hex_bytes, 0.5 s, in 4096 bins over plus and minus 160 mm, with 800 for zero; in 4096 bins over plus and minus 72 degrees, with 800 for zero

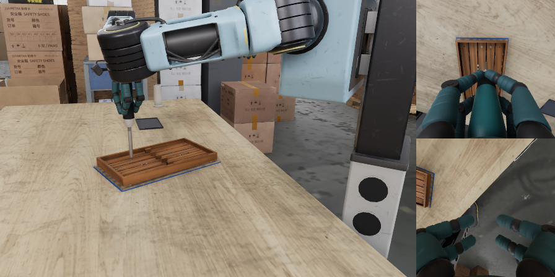R 143 133 1295, 0 100 0, 50 0 87, 30, tips 19 -23 109, 19 23 109, -19 23 109, -19 -23 109. L -213 230 918, 1 100 0, -63 1 78, 0, tips 21 6 129, 19 -10 131, -19 -4 129, -19 8 131. Base. Camera 411, 1 32 95, 100 -2 0

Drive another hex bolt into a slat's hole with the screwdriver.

800800800800800800BA48008008008008008008008008008008008007D980C7A8800800800FFF800800800800800800800800800800800800800800800
